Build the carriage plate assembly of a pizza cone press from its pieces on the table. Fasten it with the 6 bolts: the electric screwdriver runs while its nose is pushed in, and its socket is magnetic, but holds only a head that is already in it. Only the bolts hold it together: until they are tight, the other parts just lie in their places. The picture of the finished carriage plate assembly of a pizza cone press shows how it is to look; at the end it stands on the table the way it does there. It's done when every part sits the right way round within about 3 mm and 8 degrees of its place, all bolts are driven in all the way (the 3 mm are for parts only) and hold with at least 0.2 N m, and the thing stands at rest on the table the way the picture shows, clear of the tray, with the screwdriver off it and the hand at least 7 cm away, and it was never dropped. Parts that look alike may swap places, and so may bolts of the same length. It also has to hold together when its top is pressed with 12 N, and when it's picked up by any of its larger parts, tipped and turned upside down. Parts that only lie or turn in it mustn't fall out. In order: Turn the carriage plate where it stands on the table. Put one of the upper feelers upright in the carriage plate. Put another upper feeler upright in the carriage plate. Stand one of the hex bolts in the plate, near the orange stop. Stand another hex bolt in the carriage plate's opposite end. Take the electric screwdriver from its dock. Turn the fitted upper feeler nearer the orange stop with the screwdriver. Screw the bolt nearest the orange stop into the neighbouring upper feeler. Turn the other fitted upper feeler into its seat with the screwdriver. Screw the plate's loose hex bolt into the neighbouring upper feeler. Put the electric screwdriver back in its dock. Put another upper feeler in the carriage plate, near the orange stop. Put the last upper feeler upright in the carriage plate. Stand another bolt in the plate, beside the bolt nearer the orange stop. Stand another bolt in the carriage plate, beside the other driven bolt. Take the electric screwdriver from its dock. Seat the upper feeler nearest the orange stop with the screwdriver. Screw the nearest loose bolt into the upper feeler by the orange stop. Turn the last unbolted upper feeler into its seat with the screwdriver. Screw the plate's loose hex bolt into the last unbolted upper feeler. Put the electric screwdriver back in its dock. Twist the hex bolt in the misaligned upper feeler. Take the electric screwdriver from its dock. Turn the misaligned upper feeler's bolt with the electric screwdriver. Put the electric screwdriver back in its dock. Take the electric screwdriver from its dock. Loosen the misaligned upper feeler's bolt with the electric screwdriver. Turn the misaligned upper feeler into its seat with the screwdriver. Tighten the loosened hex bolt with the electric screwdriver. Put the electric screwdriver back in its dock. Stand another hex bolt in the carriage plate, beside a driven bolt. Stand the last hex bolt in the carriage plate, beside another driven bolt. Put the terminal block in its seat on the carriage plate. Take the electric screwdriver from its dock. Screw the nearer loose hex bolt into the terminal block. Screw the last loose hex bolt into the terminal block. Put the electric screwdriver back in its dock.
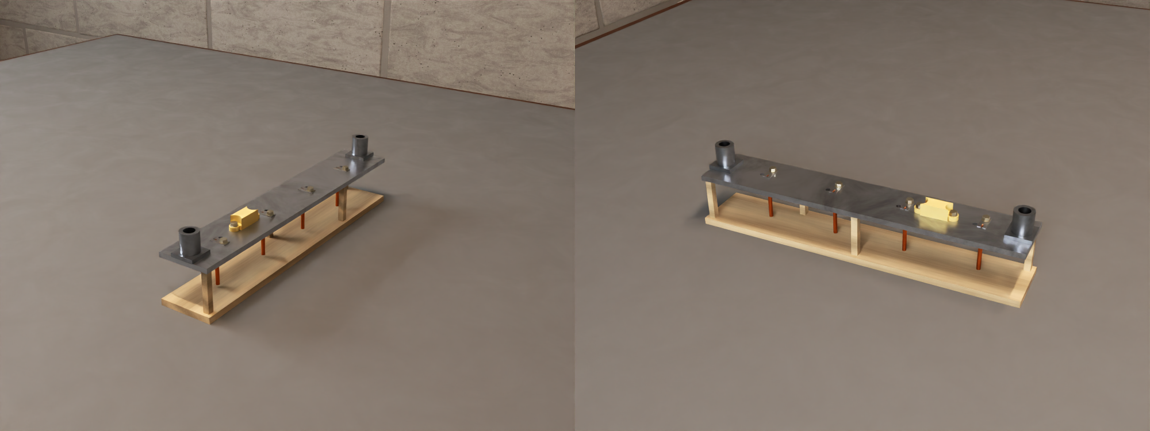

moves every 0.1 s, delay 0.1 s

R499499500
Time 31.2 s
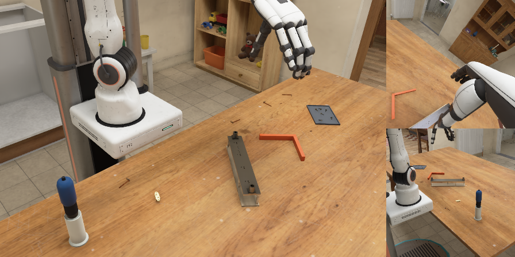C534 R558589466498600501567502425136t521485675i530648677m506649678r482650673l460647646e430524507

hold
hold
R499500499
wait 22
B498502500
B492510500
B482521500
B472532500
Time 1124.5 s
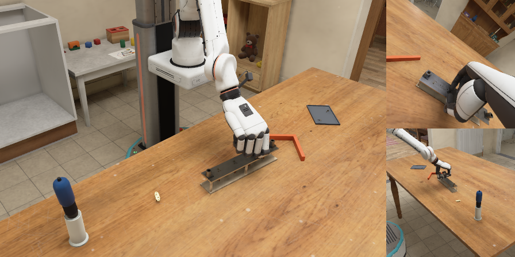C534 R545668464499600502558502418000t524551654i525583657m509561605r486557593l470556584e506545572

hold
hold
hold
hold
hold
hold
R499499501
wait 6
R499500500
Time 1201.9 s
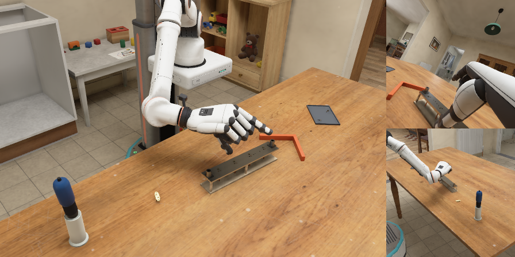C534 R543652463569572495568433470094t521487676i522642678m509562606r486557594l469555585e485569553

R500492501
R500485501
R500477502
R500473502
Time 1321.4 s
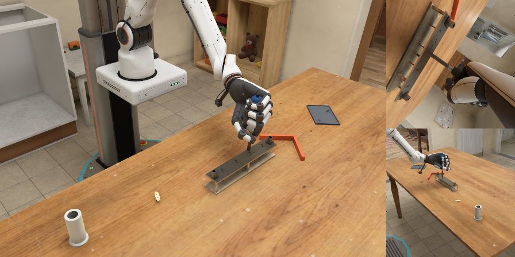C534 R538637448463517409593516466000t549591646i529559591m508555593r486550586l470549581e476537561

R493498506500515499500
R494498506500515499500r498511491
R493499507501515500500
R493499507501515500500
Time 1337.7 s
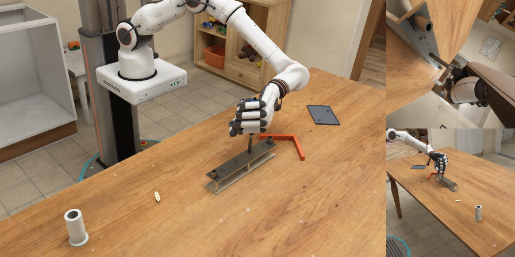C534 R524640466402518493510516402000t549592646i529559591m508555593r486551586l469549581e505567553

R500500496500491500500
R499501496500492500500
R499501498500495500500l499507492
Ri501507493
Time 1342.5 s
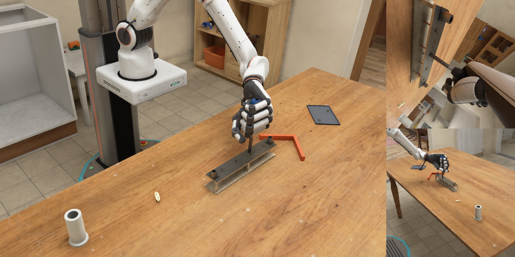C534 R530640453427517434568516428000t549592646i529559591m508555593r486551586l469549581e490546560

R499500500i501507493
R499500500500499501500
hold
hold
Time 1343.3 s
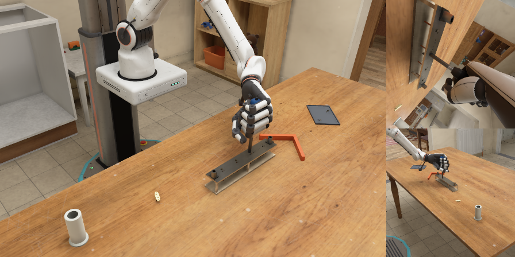C534 R530640453429518432570515430000t549592646i529559591m508555593r486551586l469549581e489545561

R502499497500491500500
R502500497500491501500
R501500498
R499500500500498500500
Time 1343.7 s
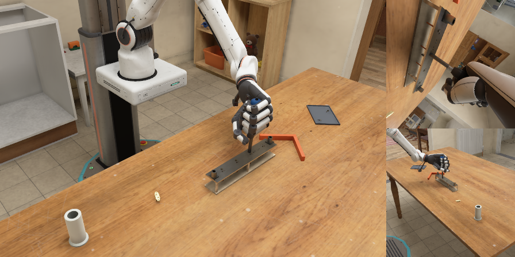C534 R532640451438518424578515440000t549592646i529559591m508555593r486551586l469549581e486543561

hold
hold
hold
hold
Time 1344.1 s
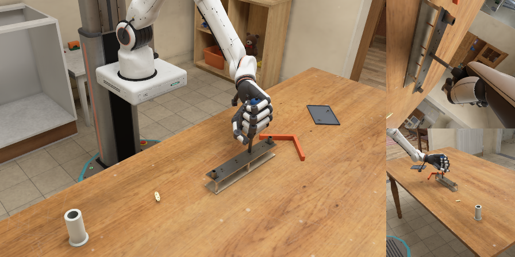C534 R532640451438518423579515440000t549592646i529559591m508555593r486551586l469549581e485543561

hold
hold
hold
hold
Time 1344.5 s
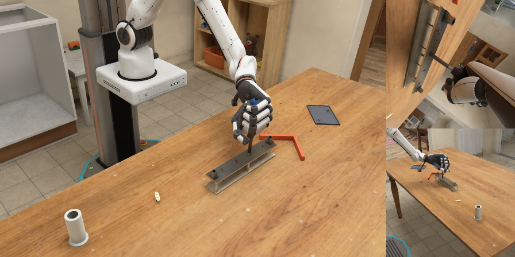C534 R532640451438518423579515440000t549592646i529559591m508555593r486551586l469549581e485543561

Rr498511492
Rm499509493
hold
hold
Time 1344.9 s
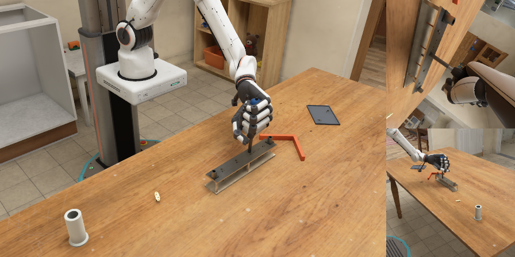C534 R533640451438518423579515440000t549592646i529559591m507555593r486551586l469549581e485543561

Rl499507492
Rm500509492
hold
hold
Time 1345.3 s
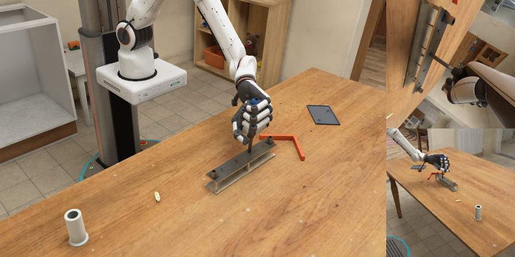C534 R533640451438518423579515440000t549592646i529559591m507555593r486551586l469549581e485543561

hold
hold
Rr499511491
hold
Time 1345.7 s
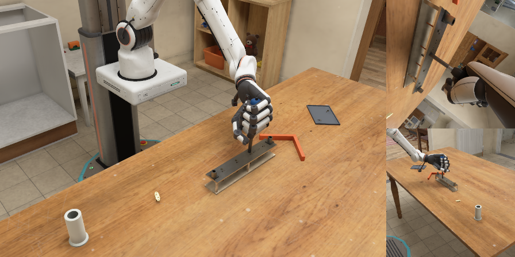C534 R533640451438518423579515440000t549592646i529559591m507555593r486551586l469549581e485543561

Rm500509492
hold
hold
hold
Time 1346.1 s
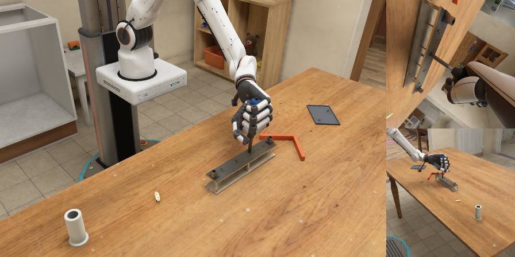C534 R532640451438518423579515440000t549592646i529559591m508555593r486551586l469549581e485543561

Rl500507492
hold
hold
hold
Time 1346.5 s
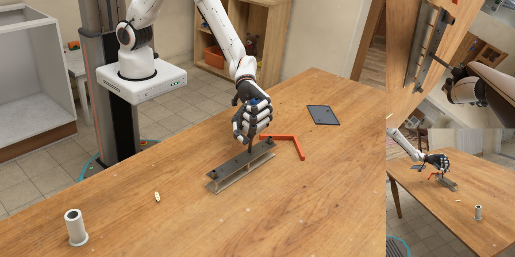C534 R532640451438518423579515440000t549592646i529559591m508555593r486551586l469549581e485543561

hold
hold
hold
Ri500507493r499511492
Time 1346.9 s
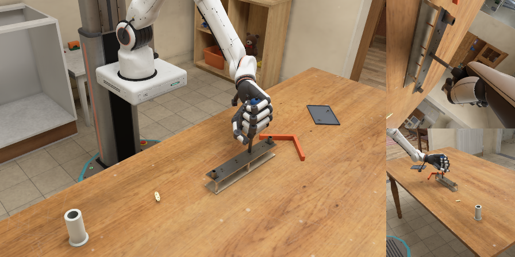C534 R532640451438518423579515440000t549592646i529559591m508555593r486551586l469549581e485543561

hold
hold
hold
hold
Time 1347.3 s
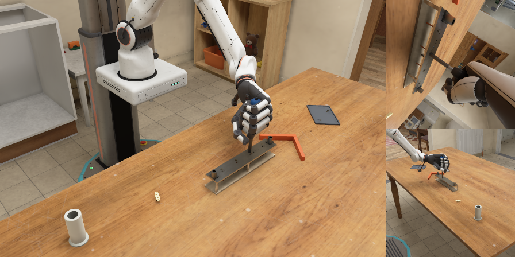C534 R532640451438518423579515440000t549592646i529559591m508555593r486551586l469549581e485543561

hold
hold
hold
hold
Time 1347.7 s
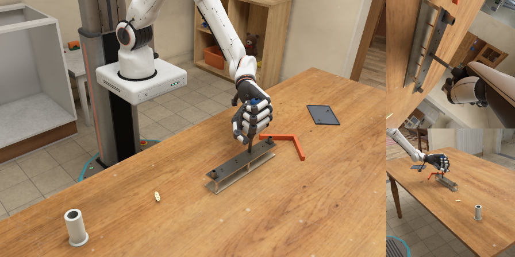C534 R533640451438518423579515440000t549592646i529559591m508555593r486551586l469549581e485543561

R499499500
R502499498500495501500
R505499496500489501500i501507492
R506499495500485501500
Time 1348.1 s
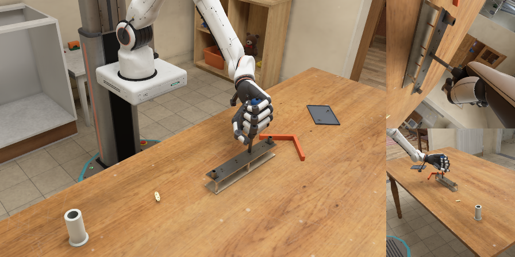C534 R534640450442518420582516445000t549592646i529559591m508555593r486551586l469549581e485542561

R506499495500484500500
R506499495500484500500
R506499496500485500500l499507493
R504500498500489500500
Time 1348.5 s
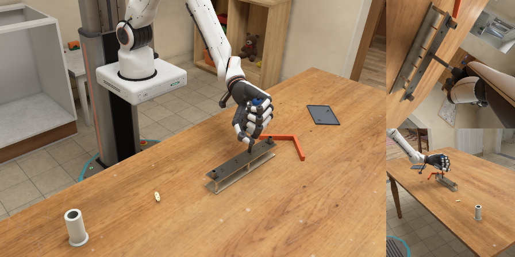C534 R538640448462517409592516465000t549592646i529559591m508555593r486551586l469549581e479539560

R501499499
hold
Rm501509492l500507492
Ri501507493
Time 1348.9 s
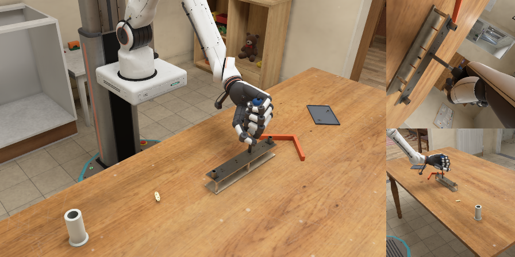C534 R540640447468517407594516471000t549592646i529559591m508555593r486551586l469549581e477538560

hold
Rm500509492
hold
R501499499500495500500
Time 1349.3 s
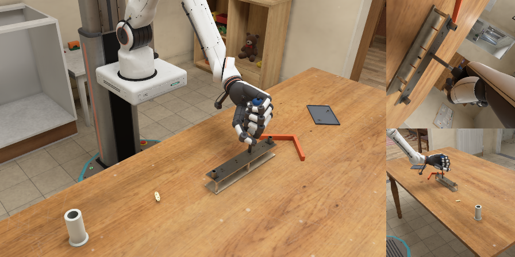C534 R540640447468517407594516471000t549592646i529559591m508555593r486551586l469549581e477538560

R505499498499489499500
R506499497499485499500
R507499497500484500500m499509492
R508499497500484500500
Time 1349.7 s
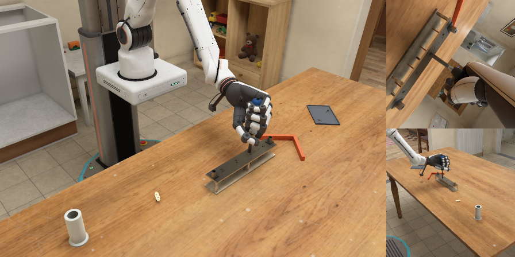C534 R543639446484517403598515486000t549592645i529559591m508555593r486551586l469549581e474538559

R508499498500484500500
R505499499500488500500
hold
Ri500507493
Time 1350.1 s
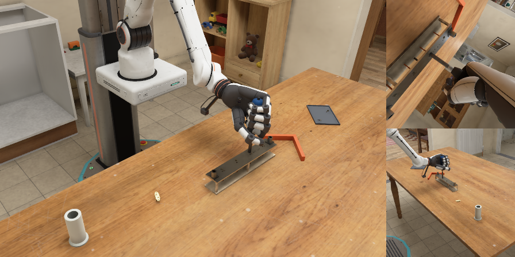C534 R547640446502517402599516505000t549592645i529559591m508555593r486551586l469549581e471537556

Rl499506492
Rr498510491
hold
hold
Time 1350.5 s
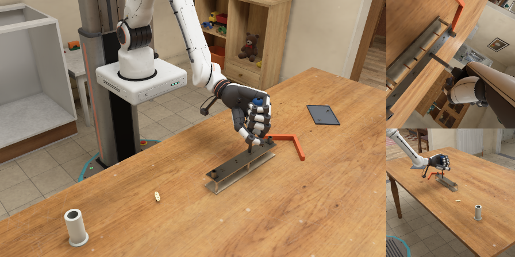C534 R547640446502517402599515505000t549592646i529559591m508555593r486551586l469549581e470537556

R501499500499497500500
R505499500499491500500
R508499500500486500500
R509500501500484500500r499511492
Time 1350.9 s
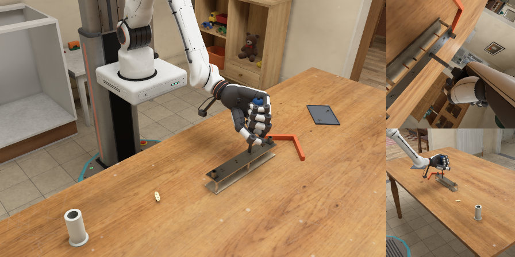C534 R549640446511517402598516513000t549592645i529559591m508555593r486550585l469549581e470538555

R508499501499484500500i501507493l500507492
R508499501499484500500
R506500501500487500500
R503500501500493500500
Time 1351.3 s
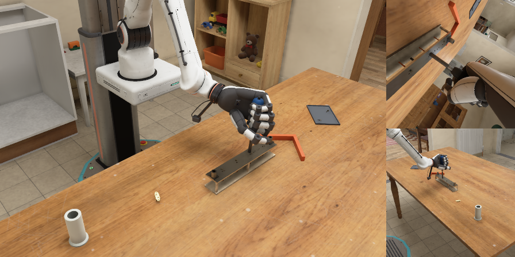C534 R554640448532517407592516535000t549592645i529559591m508555593r486551586l469549581e467539551

hold
Rm500509493
hold
Rl500506491
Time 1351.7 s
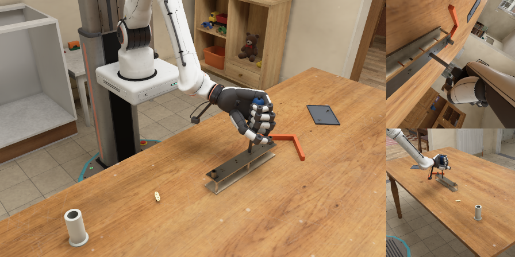C534 R555640448535518408591516538000t549592645i529559591m508555593r486551586l469549581e466539549

hold
R499499500499498500500
R503499501499493500500
R506499502499487500500l500507492
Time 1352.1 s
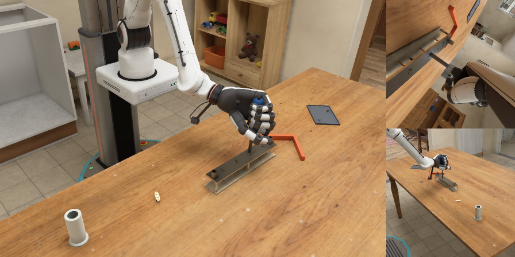C534 R555640448536518409591516539000t549592645i529559591m508555593r486551585l469549580e466540549

R507499503499484500500
R507499504499484500500
R507499504499484500500
R506499504499485500500
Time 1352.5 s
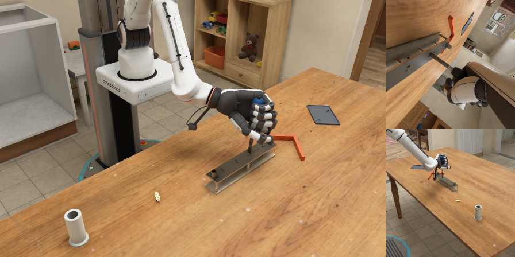C534 R559640450554517418581516557000t549592645i529559591m508555593r486551585l469549581e465542544

R503499502499490500500
hold
hold
hold
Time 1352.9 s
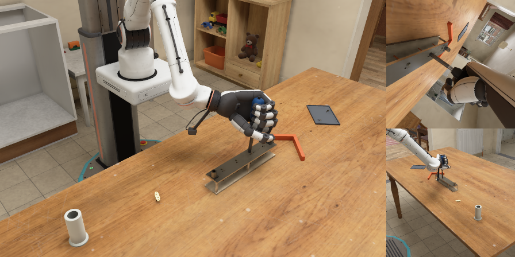C534 R561640452565518426572516567000t549592645i529559591m508555593r486551585l469549581e465545541

hold
hold
R500499500
R502499502499495500500
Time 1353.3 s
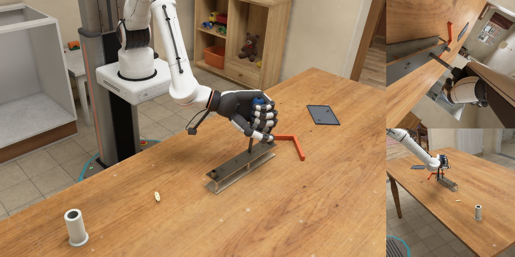C534 R561640452565518426572516567000t549592645i529559591m508555593r486551585l469549581e465545541

R505499505499489500500
R507499506499485499500i500507493
R507499507499484499500l499507493
R506500507499484499500
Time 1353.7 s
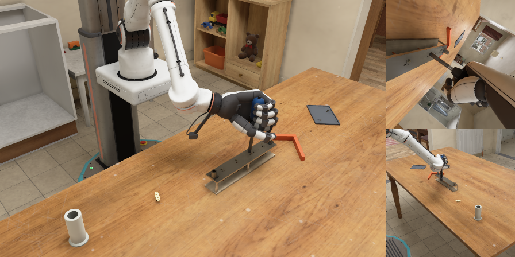C534 R564640454576517437561516578000t549592645i529559590m508555593r486551585l469549581e465548537

R506499507499484499500
R504499505499489499500
R501499502499495499500
hold
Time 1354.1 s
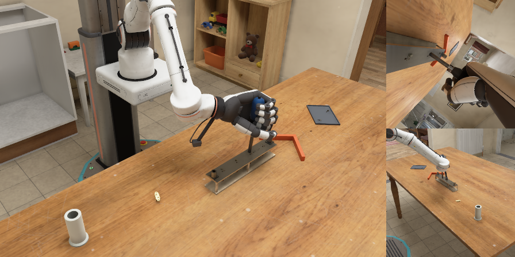C534 R566640458586517452545516588000t549592645i529559591m508555593r486551586l469549581e466553532

hold
Rl500507492
hold
Rr499511493
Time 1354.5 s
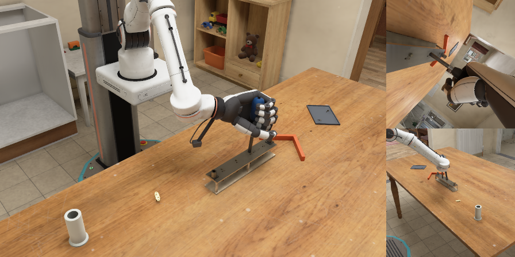C534 R566640458586517453545516588000t549592645i529559591m508555593r486551586l469549581e466554531

R501500502499497500500i501507493
R503500505499491500500
R503499507499487500500m500509493r499511492
R503500508500486499500l500506491
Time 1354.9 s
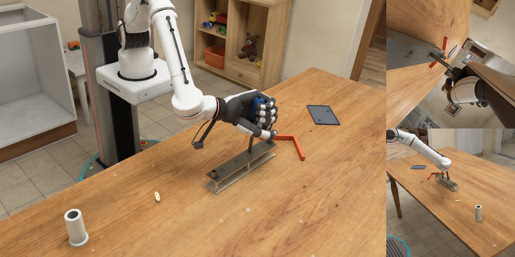C534 R567640459589518458540516590000t549592645i529559591m508555593r486551586l469549581e466556530

R503499508500486499500
R503500508499486500500
R502500507499489499500
hold
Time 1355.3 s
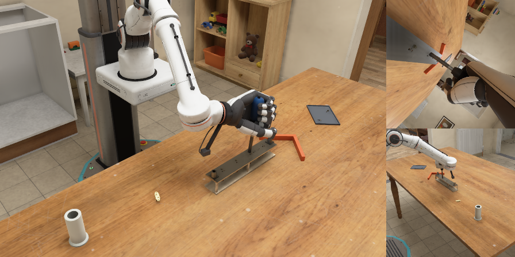C534 R568640464596518479518516597000t549592645i529559591m508555593r487551586l469549581e468563525

hold
hold
Rr498511492
hold
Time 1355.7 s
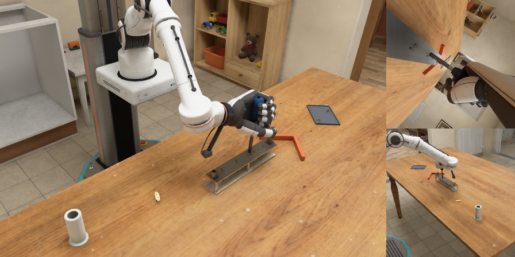C534 R568640464597518481516516597000t549592645i529559591m508555593r487551586l469549581e469565524

hold
R500499502500498499500m499509493
R500499505500493500500
R500500507500488500500
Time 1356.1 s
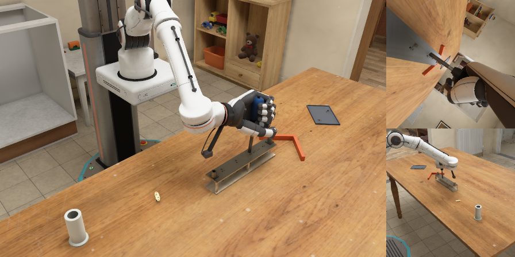C534 R568640465597518484514516598000t549592645i529559591m508555593r486551586l469549581e469565524

R500500508500487500500
R500499508500488500500l499507492
R500499508500488499500
R500500507499489500500
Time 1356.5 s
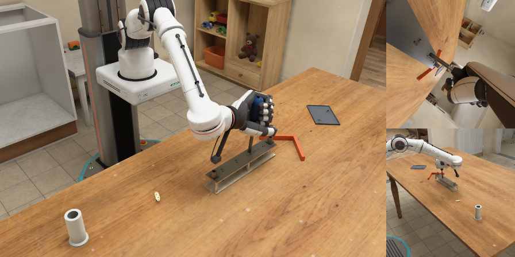C534 R568640469598518502495516599000t549592645i529559591m507555593r486551585l469549580e472573520

R500500504
R500499502500498500500
R499499501
Rr499511492
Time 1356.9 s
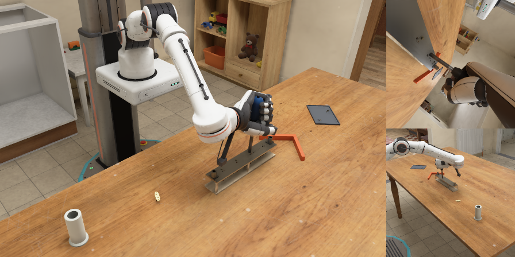C534 R568640471598518509488516598000t549592645i529559591m507555593r486551585l469549581e473578518

Rm500509493
Rl500507492
Ri500507493
hold
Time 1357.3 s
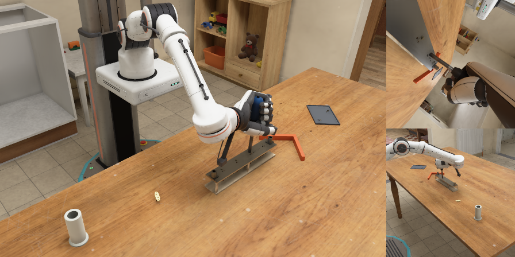C534 R568640471598518510487516598000t549592645i529559591m508555593r486551585l469549581e473578518

hold
hold
hold
hold
